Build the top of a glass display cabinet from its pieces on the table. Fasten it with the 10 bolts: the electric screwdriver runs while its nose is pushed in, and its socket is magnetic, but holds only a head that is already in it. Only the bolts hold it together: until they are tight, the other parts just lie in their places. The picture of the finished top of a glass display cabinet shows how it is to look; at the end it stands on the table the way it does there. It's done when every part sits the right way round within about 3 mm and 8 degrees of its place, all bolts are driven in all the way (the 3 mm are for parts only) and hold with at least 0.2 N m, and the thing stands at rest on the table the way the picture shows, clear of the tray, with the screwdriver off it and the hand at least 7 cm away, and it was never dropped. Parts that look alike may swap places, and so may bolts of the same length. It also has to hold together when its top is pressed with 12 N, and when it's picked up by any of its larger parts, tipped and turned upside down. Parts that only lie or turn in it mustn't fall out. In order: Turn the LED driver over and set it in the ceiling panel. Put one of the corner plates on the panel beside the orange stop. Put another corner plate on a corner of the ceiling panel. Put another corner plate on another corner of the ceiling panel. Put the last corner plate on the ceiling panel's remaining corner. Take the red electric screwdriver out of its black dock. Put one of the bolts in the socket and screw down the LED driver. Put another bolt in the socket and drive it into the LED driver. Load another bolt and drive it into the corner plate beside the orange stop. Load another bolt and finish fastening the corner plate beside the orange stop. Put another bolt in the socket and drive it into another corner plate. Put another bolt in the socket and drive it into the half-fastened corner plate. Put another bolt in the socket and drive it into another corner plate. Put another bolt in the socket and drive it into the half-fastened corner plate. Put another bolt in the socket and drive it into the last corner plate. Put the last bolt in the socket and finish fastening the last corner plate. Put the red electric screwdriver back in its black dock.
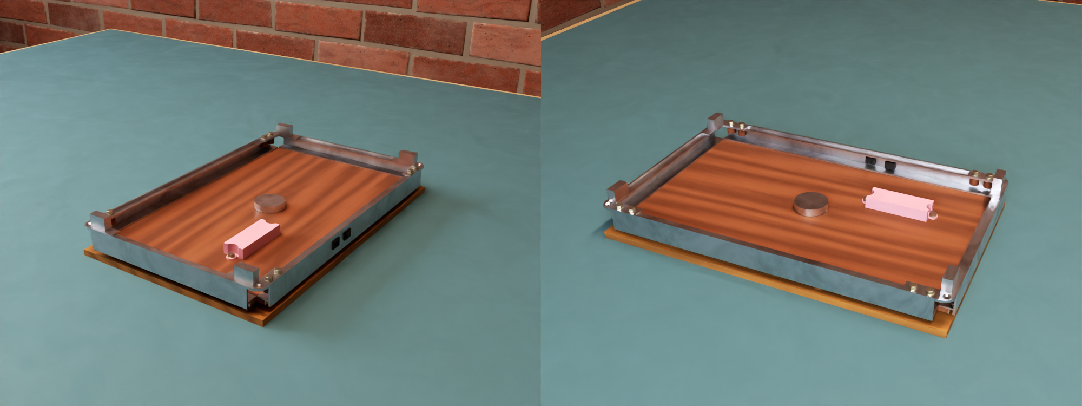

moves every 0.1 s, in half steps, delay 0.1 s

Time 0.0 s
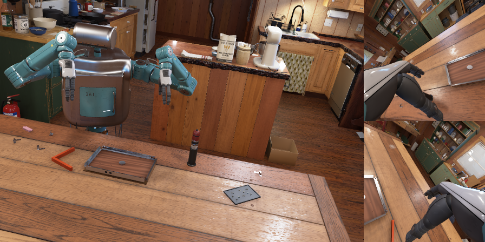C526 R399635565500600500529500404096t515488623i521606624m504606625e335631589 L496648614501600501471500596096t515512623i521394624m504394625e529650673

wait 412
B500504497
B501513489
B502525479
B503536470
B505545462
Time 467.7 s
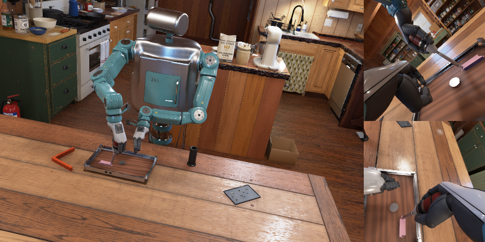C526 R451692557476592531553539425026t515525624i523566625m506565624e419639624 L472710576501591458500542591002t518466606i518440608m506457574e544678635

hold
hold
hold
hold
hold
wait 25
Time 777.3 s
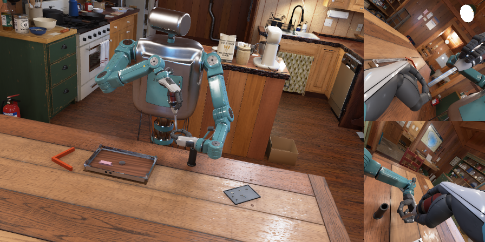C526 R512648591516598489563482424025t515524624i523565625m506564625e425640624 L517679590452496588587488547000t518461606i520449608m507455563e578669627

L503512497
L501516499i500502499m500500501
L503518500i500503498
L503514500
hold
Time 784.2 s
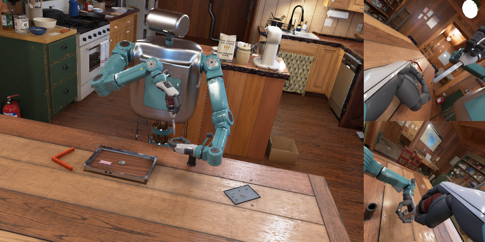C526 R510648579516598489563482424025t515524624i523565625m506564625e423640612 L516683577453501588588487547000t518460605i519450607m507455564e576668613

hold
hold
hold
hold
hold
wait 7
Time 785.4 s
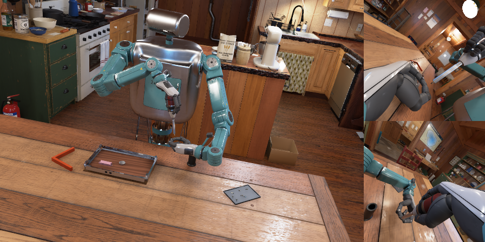C526 R510648579516598489563482424025t515524624i523565625m506564625e423640612 L516683577453501588588487547000t518460605i519450607m507455564e576668613

hold
hold
hold
hold
hold
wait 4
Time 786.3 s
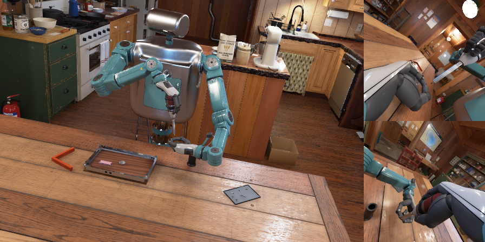C526 R510648579516598489563482424025t515524624i523565625m506564625e423640612 L516683577453501588588487547000t518460605i519450607m507455564e576668613

hold
hold
hold
hold
hold
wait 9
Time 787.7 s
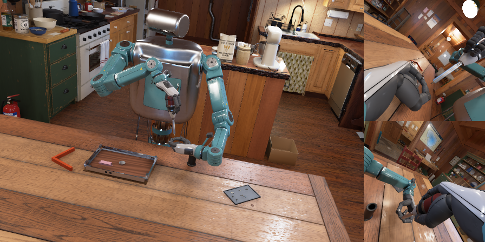C526 R510648579516598489563482424025t515524624i523565625m506564625e423640612 L516683577453501588588487547000t518460605i519450607m507455564e576668613

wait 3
R497498500 L500500497
R479506489504506502500 L502500482496498498500
R456514478508512503500 L500502465492498497500
R435522470512518505500 L484508455485494492500t500499500i500500499m500500502
R422524468512520505500 L462514458475490487500t500502501i499495501
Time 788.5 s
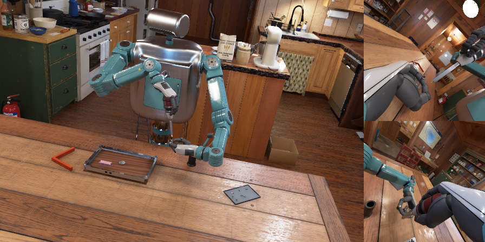C526 R506650576514599491560484421025t515524624i523565625m506564625e420640613 L516683573452504588587488548000t518460605i519450607m507455564e574666610

R417526467514522506500 L440518463463488483500t500505501i499491501m500501505
R413530466515522508500 L425522468457486479500i499492501m500501508
R410532463515524508500 L415522469454484479500
R408532461514524506500 L412522471454482479500t500502500m500501504
R410532463514524506500 L411520473454482479500m499500502
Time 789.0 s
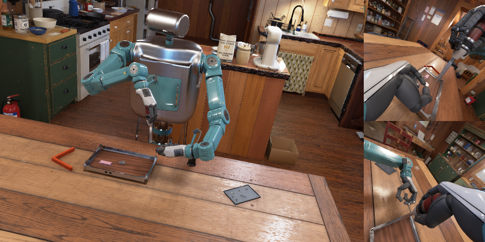C526 R481659567507600503541500409025t515524624i523565625m506564625e407642618 L497691562447543573579494561001t518465606i518441608m507456573e567665607

R410532466514522506500 L409522474454482479500
R410532466515522508500 L409522474453482481500
R408534467515524508500 L412522474453484481500
R411532467514524506500 L412526477451482479500
R413530466514524506500 L410530478449482479500
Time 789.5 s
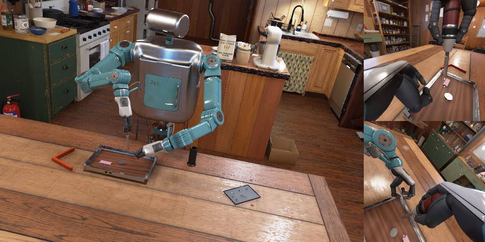C526 R456668558503599516521515403025t515524624i523565625m506564625e400642622 L474698554450577540569508572002t518466606i518440608m506457574e558666608

R413532463514522506500e489486502 L410528481446482479500
R411534462514522506500 L414526483446482479500
R411532464512522508500 L423526486447482480500
R411530467512522508500 L431528489450482480500e431514528
R417528470512522508500 L442526493454484482500e436508525
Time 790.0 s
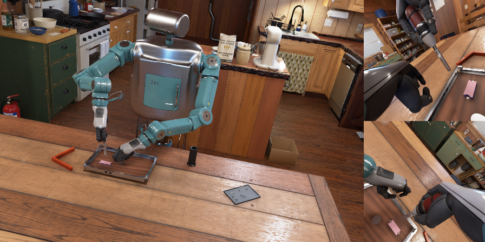C526 R433677549502596528499528404025t515524624i523565625m506564625e398639622 L453706547464593492561530573002t518466606i518440608m506457574e542669612

R425528474511518506500 L452522495460486485500e442502523
R443528479508514506500 L472512499475490490500
R458530484506510503500 L490504501
R478530490503506503500
R490526498
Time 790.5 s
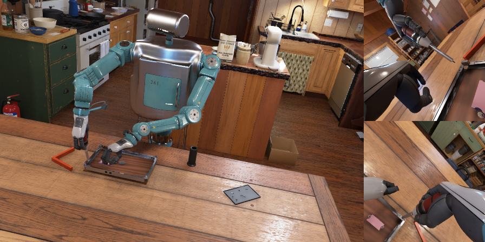C526 R417685544503593536486537408025t515525624i523565625m506564625e401637619 L445710545474591467559541569002t518466606i518440608m506457574e533669615

R497518503
hold
hold
hold
hold
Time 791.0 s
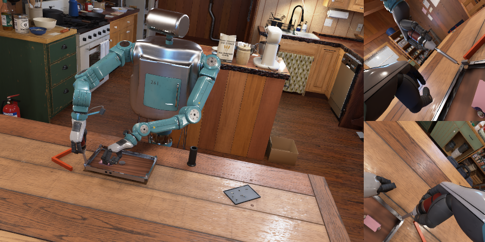C526 R416689544503593537484536408025t515525624i523565625m506564625e402638619 L445710545474591468559541570002t518466606i518440608m506457574e533669615

hold
hold
hold
hold
hold
hold
hold
hold
L500500500
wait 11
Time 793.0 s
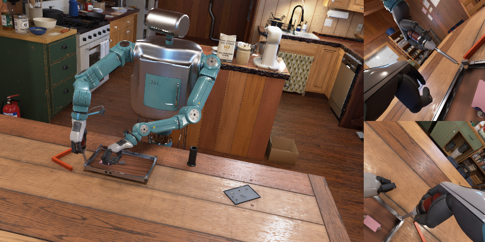C526 R416689544503593537484536408025t515525624i523565625m506564625e402638619 L445710545474591468559541570002t518466606i518440608m506457574e533669615

hold
hold
hold
hold
hold
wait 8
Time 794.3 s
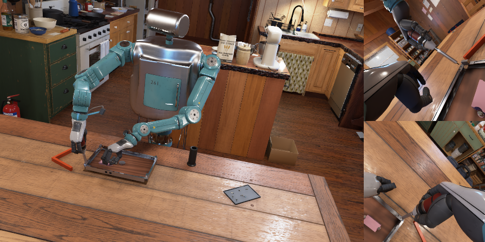C526 R416689544503593537484536408025t515525624i523565625m506564625e402638619 L445710545474591468559541570002t518466606i518440608m506457574e533669615

hold
hold
hold
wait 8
Rm500486494
hold
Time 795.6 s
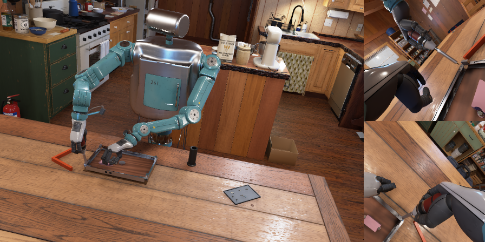C526 R416689544503593537484536408025t515525624i523565625m506564625e402638619 L445710545474591468559541570002t518466606i518440608m506457574e533669615

hold
hold
hold
hold
hold
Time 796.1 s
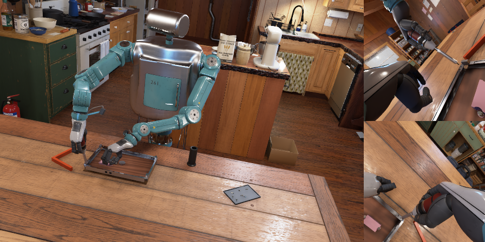C526 R416689544503593537484536408025t515524624i523565625m507564625e402638619 L445710545474591468559541570002t518466606i518440608m506457574e533669615

hold
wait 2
R500502500500502497500
R500506503
R500508503500502497500
R500504503
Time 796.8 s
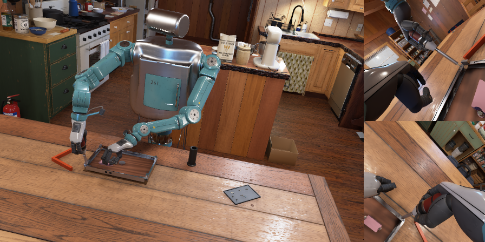C526 R416690544504593537484537408025t515524624i523565625m507564625e402639620 L445710545474591468559541570002t518466606i518440608m506457574e533669615

R500502503
hold
R500500500
hold
R501500499
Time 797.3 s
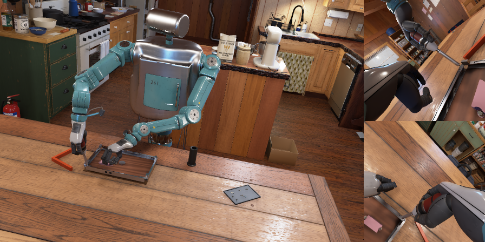C526 R416691544505593537484537408025t515524624i523565625m507564625e401639620 L445710545474591468559541570002t518466606i518440608m506457574e533669615

hold
R500500497
hold
hold
R500500500
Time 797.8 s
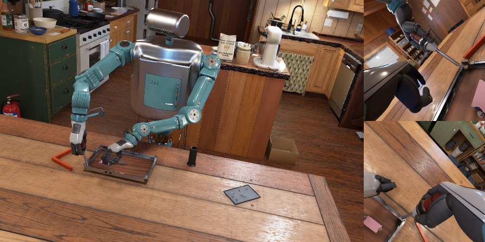C526 R416691544505593537484537409025t515524624i523565625m507564625e402639620 L445710545474591468559541570002t518466606i518440608m506457574e533669615

hold
R500500500497500500500
R501498507490500501500
R503494519483500502500
R504492529477500505500
R505494536470500506500
R505496538470500506500
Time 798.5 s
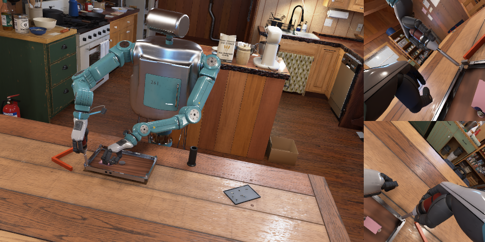C526 R416690547503596527483527405025t515524624i523564625m507564625e395643626 L445710545474591468559541570002t518466606i518440608m506457574e533669615

R507498537471500504500e452516560
R506502530477500505500
R505504523484498503500
R502504511
R500504503499500499500
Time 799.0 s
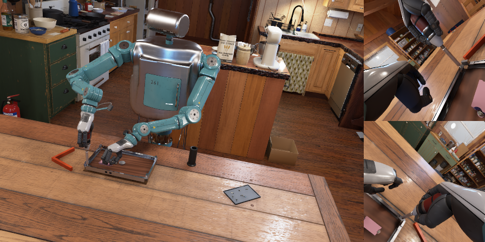C526 R418689554499600504484503401025t515524624i523564625m507564625e384647639 L445710545474591468559541570002t518466606i518440608m506457574e533669615

hold
hold
hold
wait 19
R501504499503500500500t504535487
R498500491507500499500
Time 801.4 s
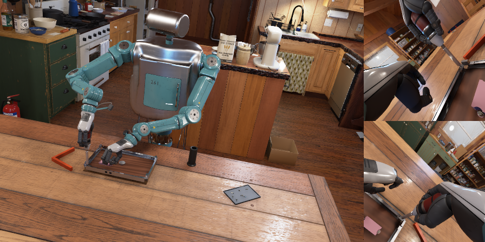C526 R418689555499600503484503401025t515524624i523565625m507564625e384647640 L445710545474591467559541570002t518466606i518440608m506457574e533669615

R497496481516500497500
R496494474523500495500
R496494469526500496500
R493494466526500496500
R492496464526502496500
